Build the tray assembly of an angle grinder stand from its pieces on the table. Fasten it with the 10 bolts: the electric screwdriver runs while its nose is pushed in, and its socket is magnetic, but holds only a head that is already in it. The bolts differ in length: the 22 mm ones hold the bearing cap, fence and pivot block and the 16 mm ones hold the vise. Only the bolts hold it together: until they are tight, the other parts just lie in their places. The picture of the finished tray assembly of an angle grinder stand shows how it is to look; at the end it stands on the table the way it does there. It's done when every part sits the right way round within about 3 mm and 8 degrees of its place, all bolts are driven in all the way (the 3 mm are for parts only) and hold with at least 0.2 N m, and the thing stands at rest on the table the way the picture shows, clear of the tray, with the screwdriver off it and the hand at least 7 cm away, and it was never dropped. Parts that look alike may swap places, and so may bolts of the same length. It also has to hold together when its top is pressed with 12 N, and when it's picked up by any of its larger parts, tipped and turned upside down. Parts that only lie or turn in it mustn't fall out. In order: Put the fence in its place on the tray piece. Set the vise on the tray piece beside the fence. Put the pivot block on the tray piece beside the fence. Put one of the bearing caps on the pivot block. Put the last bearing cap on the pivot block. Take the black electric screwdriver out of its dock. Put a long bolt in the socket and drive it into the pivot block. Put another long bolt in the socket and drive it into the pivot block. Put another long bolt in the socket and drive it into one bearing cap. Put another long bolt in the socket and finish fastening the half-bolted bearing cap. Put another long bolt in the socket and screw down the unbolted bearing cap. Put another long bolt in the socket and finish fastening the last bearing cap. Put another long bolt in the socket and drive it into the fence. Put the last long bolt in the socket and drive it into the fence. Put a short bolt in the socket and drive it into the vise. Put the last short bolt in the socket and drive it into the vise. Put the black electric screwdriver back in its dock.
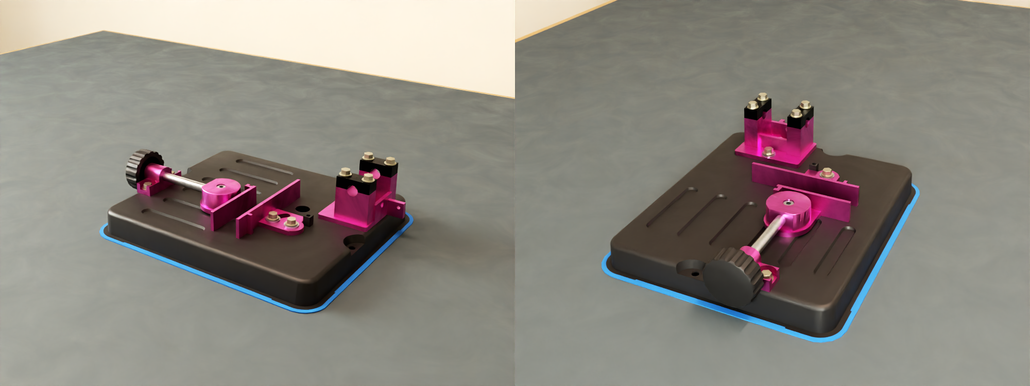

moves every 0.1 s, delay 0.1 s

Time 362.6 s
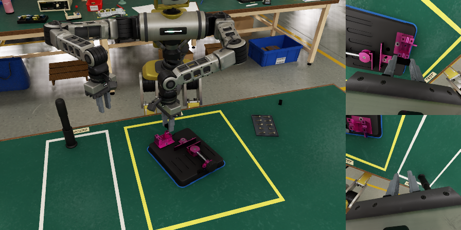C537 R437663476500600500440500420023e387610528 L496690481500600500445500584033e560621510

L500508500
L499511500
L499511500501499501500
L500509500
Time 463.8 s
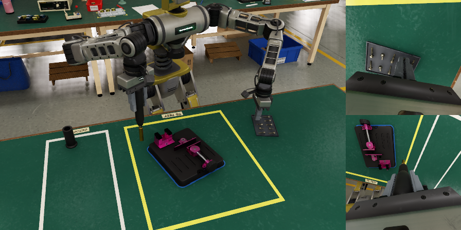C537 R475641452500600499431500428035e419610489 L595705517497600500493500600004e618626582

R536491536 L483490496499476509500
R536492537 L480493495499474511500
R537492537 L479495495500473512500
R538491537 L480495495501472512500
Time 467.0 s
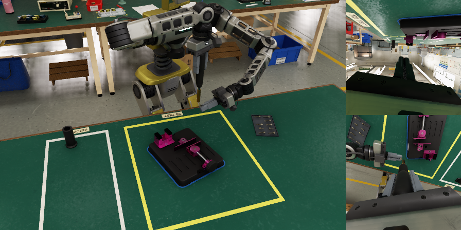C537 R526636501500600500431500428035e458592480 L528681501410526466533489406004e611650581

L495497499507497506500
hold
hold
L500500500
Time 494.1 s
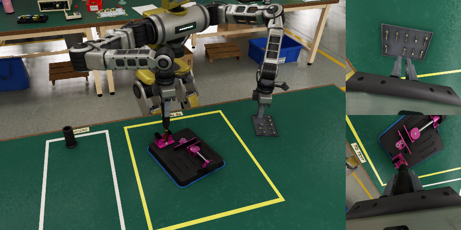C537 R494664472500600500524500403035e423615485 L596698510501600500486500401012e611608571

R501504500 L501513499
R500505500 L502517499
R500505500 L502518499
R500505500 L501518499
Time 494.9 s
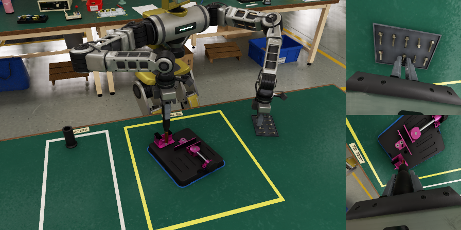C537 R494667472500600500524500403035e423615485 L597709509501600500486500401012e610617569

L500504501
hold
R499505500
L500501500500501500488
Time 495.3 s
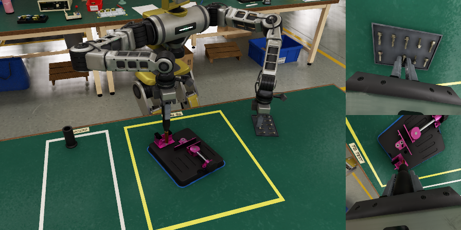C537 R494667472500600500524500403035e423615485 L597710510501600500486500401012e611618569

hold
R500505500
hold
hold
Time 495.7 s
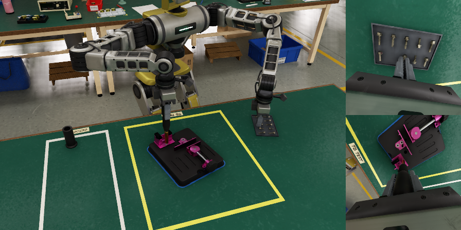C537 R494667472500600500524500403035e423615485 L597710510501600500485500401004e611618570

hold
hold
hold
R499505500
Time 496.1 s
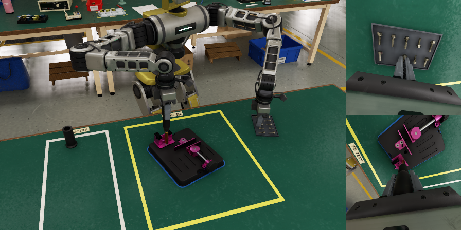C537 R494668472500600500524500403035e423615485 L597710510501600500485500401004e611618570

hold
hold
hold
hold
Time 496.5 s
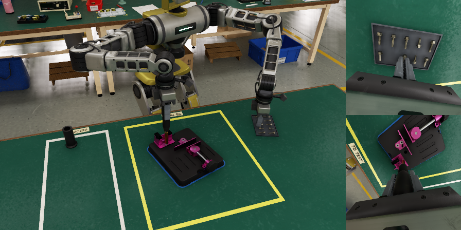C537 R494668472500600500524500403035e423615485 L597710510501600500485500401004e611618570

R500505500
hold
hold
hold
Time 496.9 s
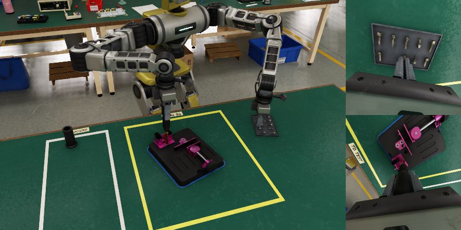C537 R494668472500600500524500403035e423615485 L597710510501600500485500401004e611618570

R499505500
hold
hold
hold
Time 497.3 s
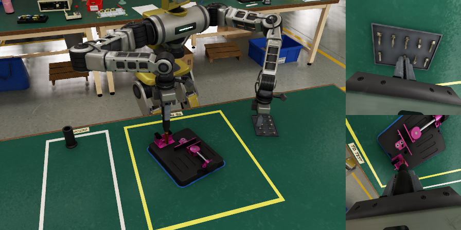C537 R494668472500600500524500403035e423615485 L597710510501600500485500401004e611618570

R500505500
hold
hold
hold
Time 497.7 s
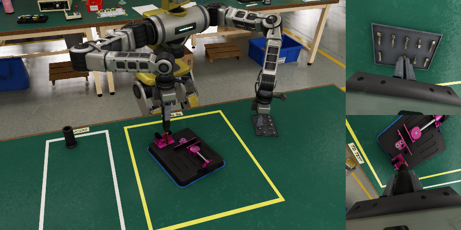C537 R494668472500600500524500403035e423615485 L597710510501600500485500401004e611618570

hold
hold
R500505500
hold
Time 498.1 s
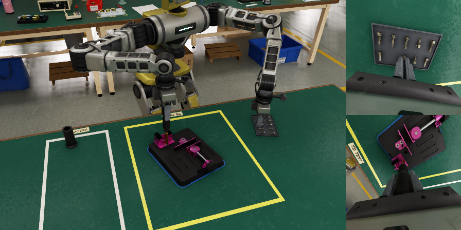C537 R494669472500600500525500403035e423615485 L597710510501600500485500401004e611618570

hold
hold
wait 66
R500504500 L500497500
R500502500 L500492500500500501500
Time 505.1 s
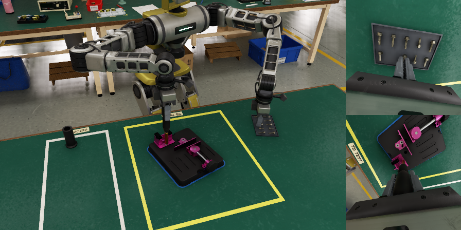C537 R494669472500600500524500403035e423615485 L597710510501600500485500401004e611618570

R500498500 L497487499499502503500
R500495500 L493485499498505507500
R500490500 L488486500497509512500
R499482500 L483488501495513516500
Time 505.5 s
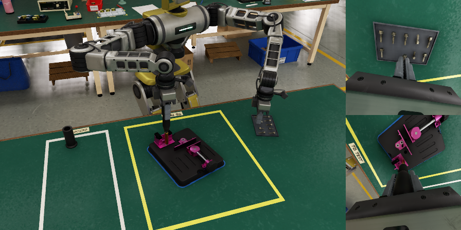C537 R494667472500600500524500403035e423615485 L594705509493600498480497402004e614616574

R499477500 L479491501493517519500
R499478500 L477494500491519521500
R500482500 L477495499489519521500
R501488501 L477495499487520520500
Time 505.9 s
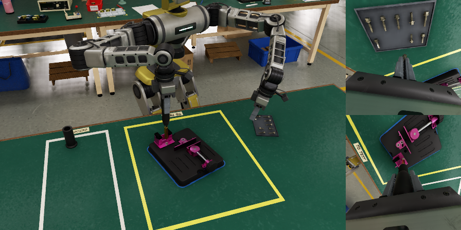C537 R493658472500600500524500403035e423613485 L585701510464593494459478411004e617624580

R505492504 L478495500485520518500
R510493507 L478495501483520516500
R517492514 L479495502481520514500
R525490522 L478495502479519513500
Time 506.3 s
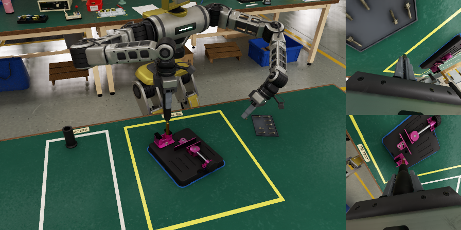C537 R496655474500600500524500403035e427611483 L576699510439578489445448435004e618634585

R532488527e530486489 L479495501477518511500
R537486530 L479495500475516508500
R539486531 L479495500474514505500
R539486532 L480495500473513503500
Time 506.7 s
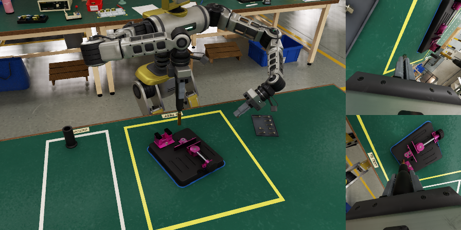C537 R511650486500600500524500403035e442605478 L566696511425563482442423472004e618642590

R538485532 L480495499471511501500
R539484532e545481500 L479496499470508498500
R537486530 L480496499470505496500
R533490528 L481495498471503494500
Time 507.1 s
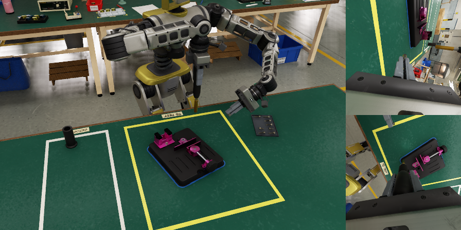C537 R528644499500600500524500403035e462598478 L558694510421553468441421516004e618649597

R527496523 L483495497471500492500
R520501517 L483496497471498491500
R511505509 L484496497472495490500
R504507503 L484496497473493489500
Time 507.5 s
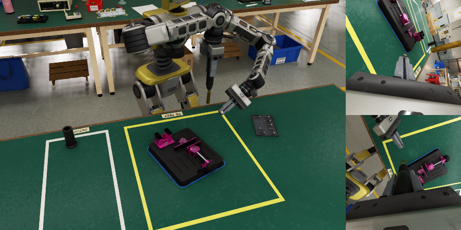C537 R539643508500600500524500403035e473596479 L550693509427543447432443546004e617654604

R501506501 L486496497478493490500e502495502
L487494498484495494500e507482489
L491494499488496496500e510468477
L496498499491495495500e508469476
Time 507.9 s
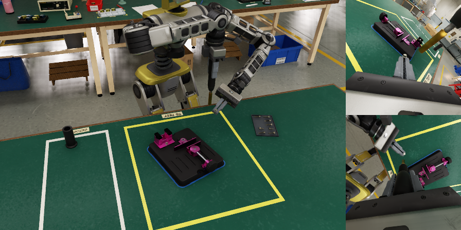C537 R539645509500600500524500403035e474597479 L544690508437532429422466553004e619647601

L498499498492494494500
L496499499490494494500
L492497499486492492500
L490496499484489490500
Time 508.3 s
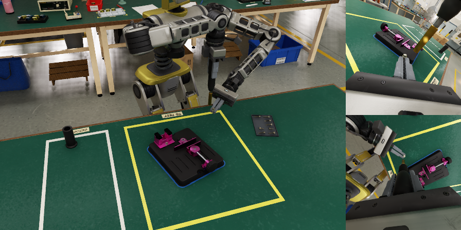C537 R539645508500600500524500403035e474597479 L542690508447526419415482550004e619642593

L492497499486490491500
L494497500490493494500
R500499500 L497498500495496497500
hold
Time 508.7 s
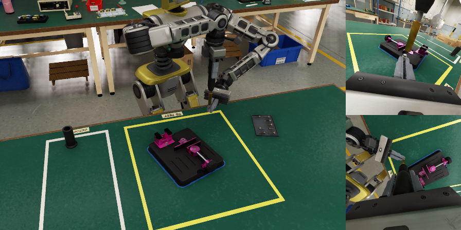C537 R539645508500600500524500403035e474597479 L539688508460515410409500541004e616646590

hold
hold
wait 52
R500501500
R500503500
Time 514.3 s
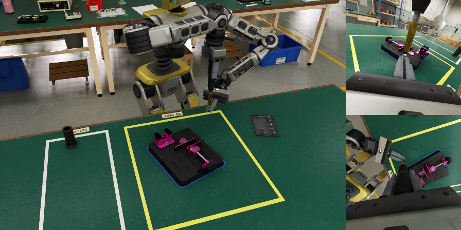C537 R539645508500600500524500403035e474597479 L539688508460515409408500540004e616646590

R500504500
R500505500
R500504500
R500502500
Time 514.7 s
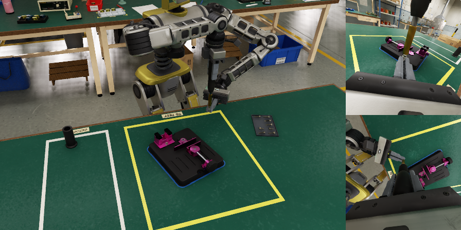C537 R539648508500600500524500403035e474598479 L539688508460515409408500540004e616646590

R499501500
R499501500500498500500
R500501500500485500500
R500501500500470500500
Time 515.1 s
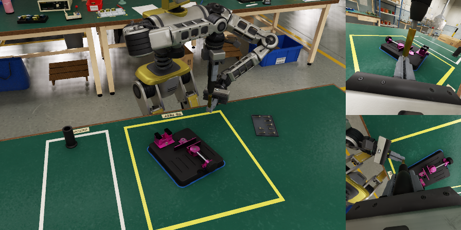C537 R539648508500600500527500404035e474599478 L539688508460516410408500540004e616646589

R500500500500462500500e501505499
R500500500500461500500
R500500500501461500500
R500500500500460500500
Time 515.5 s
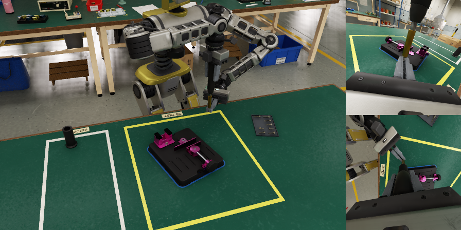C537 R539649508500600500574500433035e474602478 L539688508460515409408500540004e616647589

R500500500500460500500
R500500500500463500500e502503499
R500500500500485501500
R500500500500508501500
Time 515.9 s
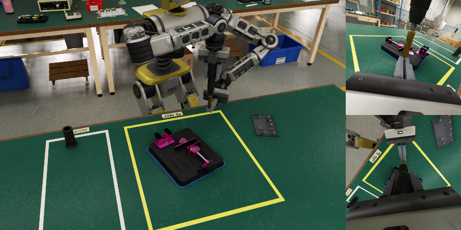C537 R539649508500600500598500480035e475603477 L539688508460515409408500540004e616646590

R500500500500512501500
R500500500500506500500
hold
hold
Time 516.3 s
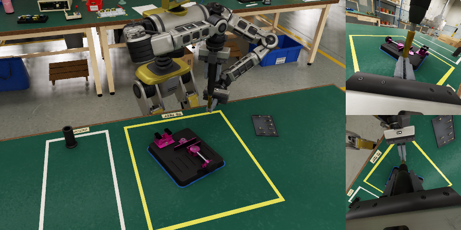C537 R539649508500600500595500468035e475603477 L539688508460515410408500540004e616646590

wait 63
L500499500500500500515
L500499500500500500508
hold
R500496500 L501501504
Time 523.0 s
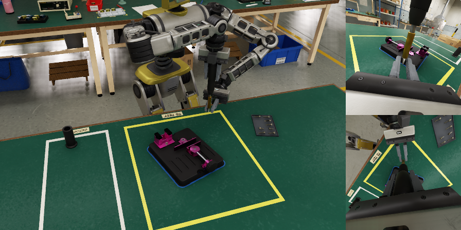C537 R539649508500600500595501468035e475603477 L539688507460515410408500540012e616646589

R499493500 L504500508
R496490498 L508500510503499502500
R492489495 L512500510507498505500
R483491489 L518502507513497508500
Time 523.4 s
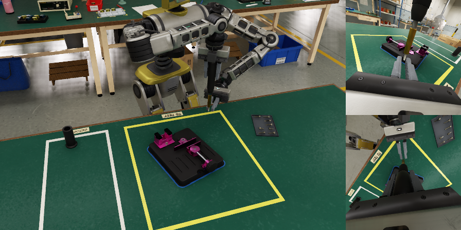C537 R538647508500600500595500468035e473602477 L542688511461517410408497539012e618644594

R474493483 L523504504518496511500e511476510
R467497478 L526505501522494512500
R461501474 L527505498524492513500
R457503472e449508502 L528506497525490514500
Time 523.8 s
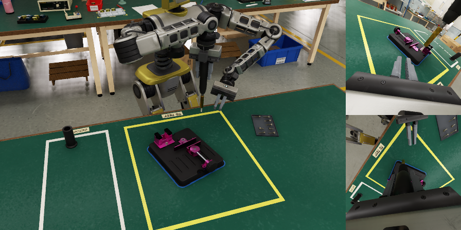C537 R526645500500600500595500468035e457605476 L552690512463536414408472528012e623632597

R455502472 L529506498525488513500
R456502472 L529506498525487512500
R458504473 L528506498525486511500
R460506474 L528506498525484510500
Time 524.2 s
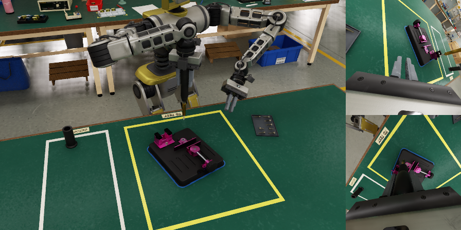C537 R507647488500600500595500468035e435609480 L564692511468560426413450497012e622614592

R462507477 L529505499524483509500
R472507483 L524503499519485507500
R485506491 L517501500513488504500e485474484
R494505495 L513502500510491502500e492487492
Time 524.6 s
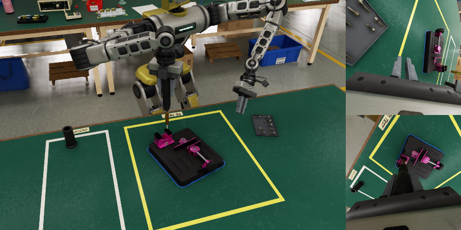C537 R493650479500600500595500468035e423613485 L575694510475577441425446462012e615598583

R496505496 L512502500509492502500e496493495
R495505496 L511502500509493503500e497495496
R495507498 L512502500509491502500e496496496
R498509499 L514502499510489502500e497499497
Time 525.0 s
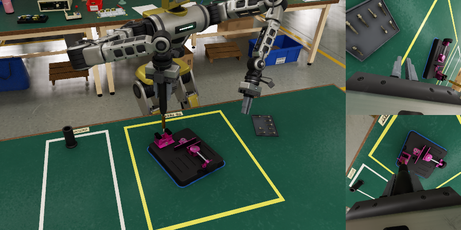C537 R490653478500600500595500468035e421614487 L580695510479584449432450446012e613595581

R499509499 L515502499512488502500e502506501
R500509500 L516502499513487503500e507513504
R500509501 L521503501516483503500e509519504
R500508501 L527504501518479502500e507522501
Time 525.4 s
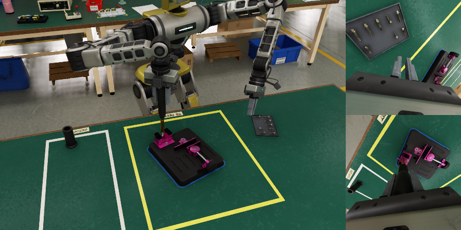C537 R490657477500600500595500468035e420616487 L587695509485591462445460426012e616600582

R500505501 L529505501519477500500e503523495
L529504500519476498500e500522490
L527503500517477497500e497517486
L525503501515479497500
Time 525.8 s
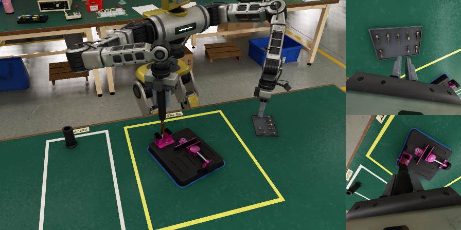C537 R490659478500600500595500468035e420616487 L599697509494599485475484404012e616609579

L519502501512484497500
L514500500508489497500
L507500500504494498500e497505495
hold
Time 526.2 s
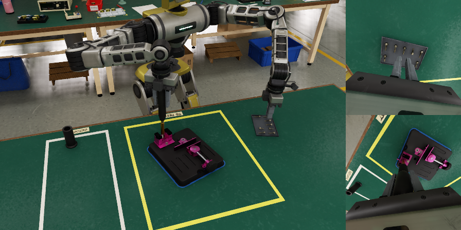C537 R490659478500600500595500468035e420616487 L607698509500600500497500400012e613611574

hold
hold
hold
hold
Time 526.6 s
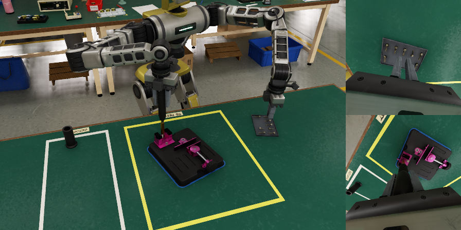C537 R490659478500600500595500468035e420616487 L607698509500600501497501400012e613612574

hold
hold
hold
hold
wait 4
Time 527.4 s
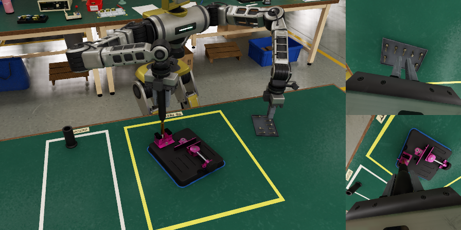C537 R490659478500600500595500468035e420616487 L607698509500600501497501400012e613612574

hold
hold
hold
hold
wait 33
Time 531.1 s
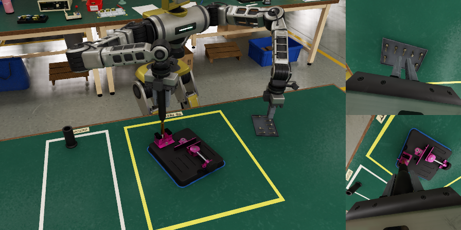C537 R490659478500600500595500468035e420616487 L607698509500600501497501400012e613612574

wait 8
R500500500
R501501500
R500502499
R500503499
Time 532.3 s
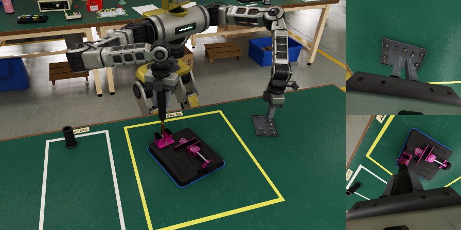C537 R490660478500600500595500468035e420617487 L607698509500600501497501400012e613612574

R500504500
R500504500
R500504500
R500503500
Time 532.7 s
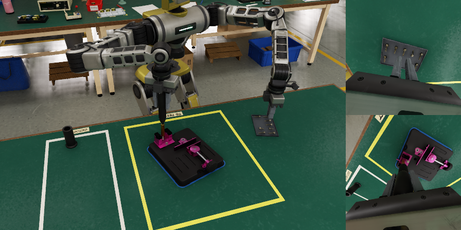C537 R490662477500600500595501468035e420617487 L607698509500600500497501400012e613612574

R500501501
R500501501
hold
hold
